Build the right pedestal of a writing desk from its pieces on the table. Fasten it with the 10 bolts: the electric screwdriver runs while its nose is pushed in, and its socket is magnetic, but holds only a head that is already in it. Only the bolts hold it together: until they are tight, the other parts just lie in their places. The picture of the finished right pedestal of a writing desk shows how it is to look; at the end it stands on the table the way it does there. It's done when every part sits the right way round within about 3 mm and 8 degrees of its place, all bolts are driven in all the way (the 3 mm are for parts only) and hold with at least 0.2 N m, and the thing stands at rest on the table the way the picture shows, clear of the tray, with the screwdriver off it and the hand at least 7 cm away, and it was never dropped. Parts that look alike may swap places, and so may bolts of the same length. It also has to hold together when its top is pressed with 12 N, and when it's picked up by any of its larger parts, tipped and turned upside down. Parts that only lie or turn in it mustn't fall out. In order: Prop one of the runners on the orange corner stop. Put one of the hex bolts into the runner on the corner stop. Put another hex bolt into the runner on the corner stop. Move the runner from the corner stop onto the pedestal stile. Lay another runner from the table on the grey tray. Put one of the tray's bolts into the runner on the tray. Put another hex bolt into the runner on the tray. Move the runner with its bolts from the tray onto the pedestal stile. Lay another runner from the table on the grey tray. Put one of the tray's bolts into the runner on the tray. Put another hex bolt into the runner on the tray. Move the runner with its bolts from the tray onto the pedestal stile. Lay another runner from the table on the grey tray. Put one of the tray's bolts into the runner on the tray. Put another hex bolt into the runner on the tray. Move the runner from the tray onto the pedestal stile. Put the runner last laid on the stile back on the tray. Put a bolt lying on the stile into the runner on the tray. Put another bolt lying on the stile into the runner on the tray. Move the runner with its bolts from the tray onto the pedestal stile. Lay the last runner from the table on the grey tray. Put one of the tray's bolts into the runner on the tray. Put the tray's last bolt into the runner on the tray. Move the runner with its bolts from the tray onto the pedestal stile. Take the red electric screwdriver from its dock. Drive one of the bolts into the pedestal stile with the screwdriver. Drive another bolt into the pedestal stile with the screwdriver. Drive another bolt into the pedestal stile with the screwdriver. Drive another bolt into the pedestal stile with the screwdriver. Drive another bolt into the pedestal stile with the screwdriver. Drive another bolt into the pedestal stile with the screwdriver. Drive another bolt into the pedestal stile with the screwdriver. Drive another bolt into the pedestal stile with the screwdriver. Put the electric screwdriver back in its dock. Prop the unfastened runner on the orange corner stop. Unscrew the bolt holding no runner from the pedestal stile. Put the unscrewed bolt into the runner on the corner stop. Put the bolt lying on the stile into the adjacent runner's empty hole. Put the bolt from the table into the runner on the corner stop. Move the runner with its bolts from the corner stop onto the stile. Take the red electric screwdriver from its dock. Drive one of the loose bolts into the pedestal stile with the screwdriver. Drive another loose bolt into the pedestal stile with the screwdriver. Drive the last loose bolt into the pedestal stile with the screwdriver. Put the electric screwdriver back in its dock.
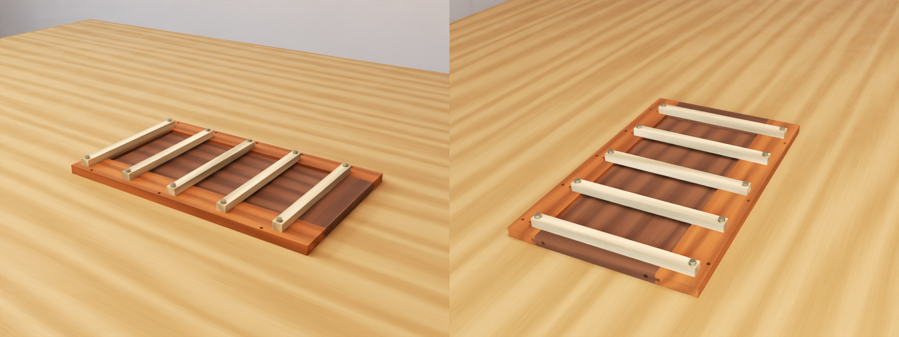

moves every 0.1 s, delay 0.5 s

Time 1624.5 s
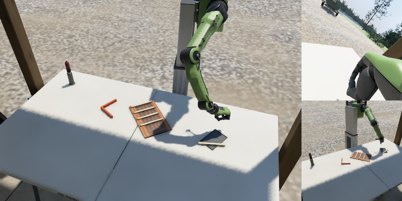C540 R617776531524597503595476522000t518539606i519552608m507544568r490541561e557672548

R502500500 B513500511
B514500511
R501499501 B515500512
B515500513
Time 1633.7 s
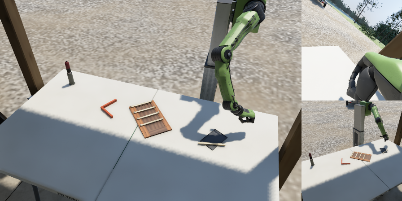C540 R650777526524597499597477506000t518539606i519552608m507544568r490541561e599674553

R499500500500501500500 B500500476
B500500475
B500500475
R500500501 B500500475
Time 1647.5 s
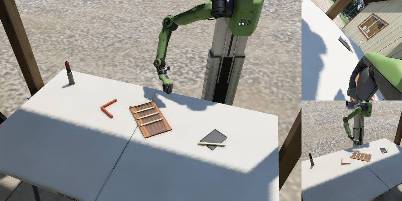C540 R532775590488589456553468421000t517539606i519552608m507544568r490541561e539682670

R514497451494505515500
R514497449496506514500t501502499
R515496449498506514500
R516495450500505513500i500498498
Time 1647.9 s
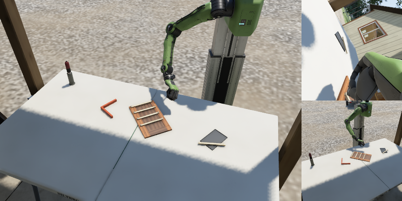C540 R537773570468576444560471425000t517539606i519552608m507544568r490541561e546694668

R517494451503504511500
R518494452505504510500
R518494452507503509500
R518492451508501509500
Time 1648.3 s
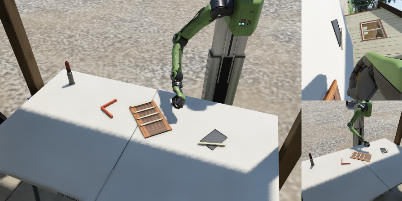C540 R542771548448563443560479422000t517539606i520551608m507544568r490541561e559709658

R518491453509499508500
R517491457510498506500
R514492465509498505500
R510494475506498503500
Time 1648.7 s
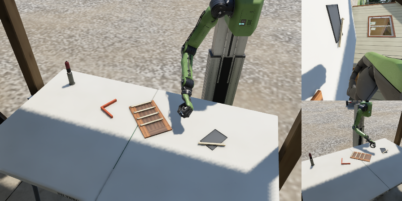C540 R549769527435558451557494418000t517539606i519552608m507544568r490541561e572719639

R506497486503498502500
R503499495
hold
hold
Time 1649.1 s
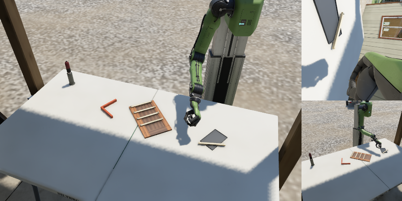C540 R556765508430557457558511420000t517539606i519552608m507544568r490541561e582720618

hold
hold
R501503500
R500509500e500510499
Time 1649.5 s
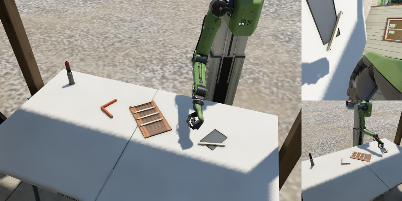C540 R557764504430557457560515421000t517539606i519552608m507544568r490541561e584719614

R500517500e500519499
R500523500e500526500
R500527500e500529500
R500530500e500532500
R500530500e499536500
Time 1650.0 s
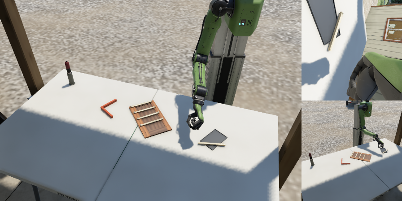C540 R557765504430557457560515421000t517539606i519552608m507544568r490541561e584719614

R500528499e499537500
R501525499e498537501
R501519499e498534501
R500512500501501500500e498527502
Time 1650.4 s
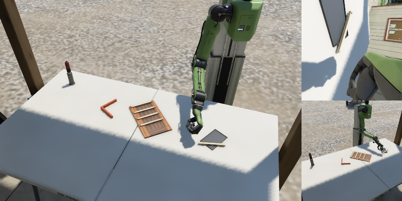C540 R557776505430557457560515421000t517539606i519552608m507544568r490541561e584728614

Re498517501
R500500500
hold
hold
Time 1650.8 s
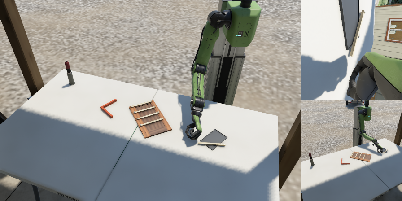C540 R557789504430557457560514421000t517539606i519552608m507544568r490541561e585740614

hold
hold
hold
R501498500
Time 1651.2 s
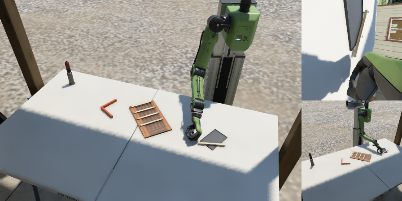C540 R557790504430557458559515421000t517539606i519552608m507544568r490541561e584745614

R503492499498499501500
R508489497497497502500
R519490493498495502500
R528494489500494501500
R531499487502494501500
R527504487503495500500
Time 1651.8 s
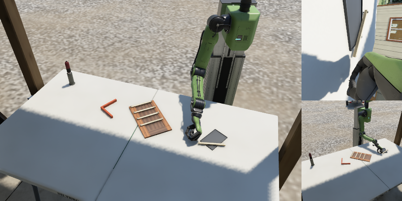C540 R558788504430557457560514421000t517539606i519552608m507544568r490541561e584745614

R518509491503497500500
R509510496503499499500
R504506499
hold
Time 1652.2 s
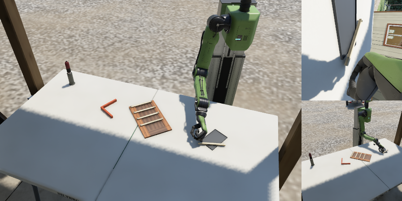C540 R568786500432555451566516426000t517539606i519552608m507544568r490541561e590745612

hold
hold
hold
hold
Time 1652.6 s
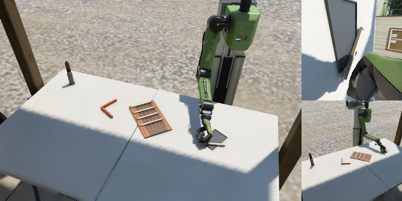C540 R573789497434557452567518428000t517539606i519552608m507544568r490541561e593745608

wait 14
R500502499
R499503498499501499500
R500503498
R500503499
R500502500
R500501500
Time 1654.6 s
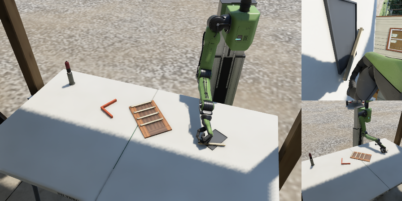C540 R573789497434557452567518428000t517539606i519552608m507544568r490541561e593745608

R500501500
R500501499
hold
R501500499
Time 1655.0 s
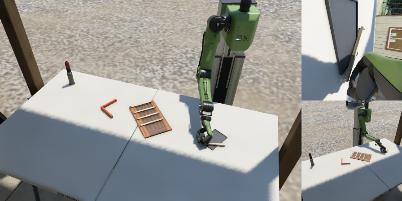C540 R573791497434557452567516428000t517539606i519552608m507544568r490541561e593744608

R500501499
hold
hold
hold
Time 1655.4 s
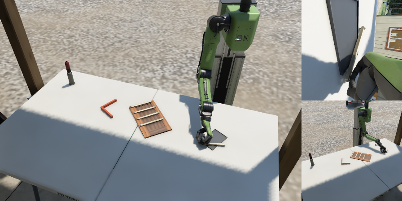C540 R573791496434557452567516428000t517539606i519552608m507544568r490541561e593744607

hold
hold
hold
hold
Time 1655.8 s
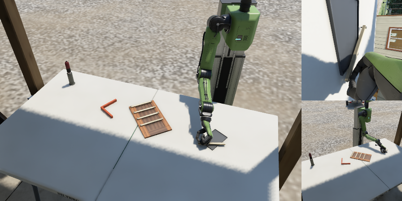C540 R573791496434557452567516428000t517539606i519552608m507544568r490541561e594744607

hold
hold
hold
hold
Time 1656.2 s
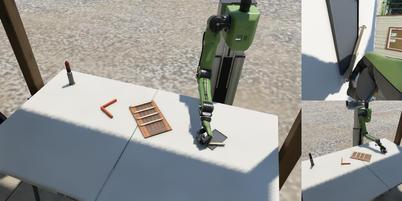C540 R573791496434557452567516428000t517539606i519552608m507544568r490541561e594744607

hold
hold
hold
hold
hold
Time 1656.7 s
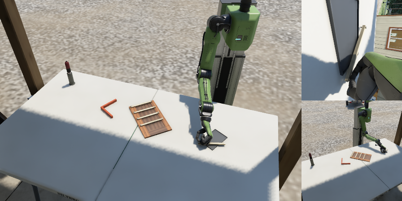C540 R573791496434557452567516428000t517539606i519552608m507544568r490541561e594744607

hold
hold
hold
hold
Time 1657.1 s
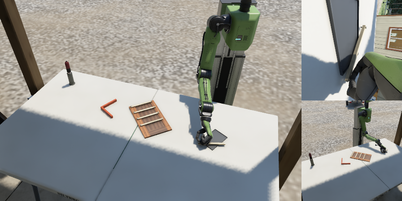C540 R573791496434557452567516428000t517539606i519552608m507544568r490541561e594744607

Rt501501500
hold
hold
hold
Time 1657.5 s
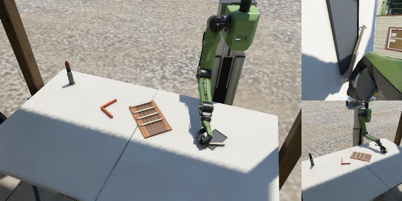C540 R573791496434557452567516428000t517539606i519552608m507544568r490541561e594744607

hold
R500499500
R500498500
hold
